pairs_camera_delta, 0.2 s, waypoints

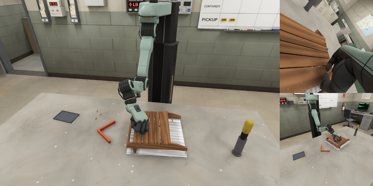R -10 218 940, -14 95 29, 69 30 -66, 3, tips 22 41 129, 24 72 130, 8 52 90, -13 48 79. Base. Camera 768, -1 -85 -53

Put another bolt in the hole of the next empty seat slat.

position x=-1 y=-2 z=-2 grip=+1 thumb thumb_x=+0 thumb_y=+0 thumb_z=+0 index index_x=+0 index_y=+0 index_z=+0 middle middle_x=+0 middle_y=+0 middle_z=+0 ring ring_x=+0 ring_y=+0 ring_z=-1 | base forward=+0 left=+0 turn_left=+0.0
